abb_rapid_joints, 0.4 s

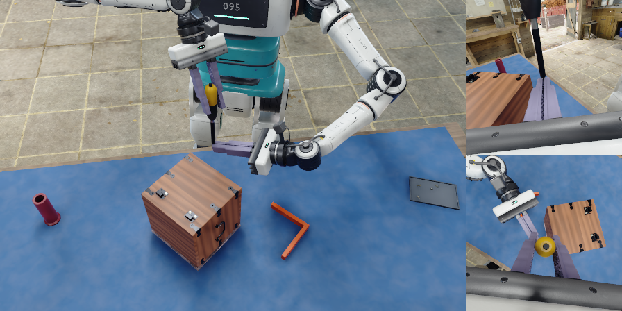R joints 115 27 -89 110 -83 74 -135, 448 8 377, 35 30 -89, 66 -75 0, 30. L joints 63 45 -82 87 -30 55 -93, 442 14 215, -17 -95 -26, -98 18 1, 1. Torso joints 392. Base. Camera 1166 181 1091, -62 -11 -78, -17 98 1
T_ROB_R: MoveAbsJ [115.5,27.3,-89.3,110.0,-83.5,73.7,-135.4], vmax, fine, tool0;
T_ROB_R: g_MoveTo 29.9;
T_ROB_L: MoveAbsJ [62.7,44.6,-81.6,87.4,-30.0,55.2,-93.4], vmax, fine, tool0;
T_ROB_L: g_MoveTo 1.4;
Set_torso [392.2];
Set_base [0.0,0.0,0.0];

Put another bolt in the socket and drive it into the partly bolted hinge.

T_ROB_R: MoveAbsJ [111.2,29.6,-85.9,107.2,-78.8,73.0,-156.0], vmax, fine, tool0;
T_ROB_R: g_MoveTo 0.0;
T_ROB_L: MoveAbsJ [62.5,44.7,-81.4,87.4,-29.8,55.3,-93.6], vmax, fine, tool0;
T_ROB_L: g_MoveTo 0.0;
Set_base [0.1,0.0,0.0];
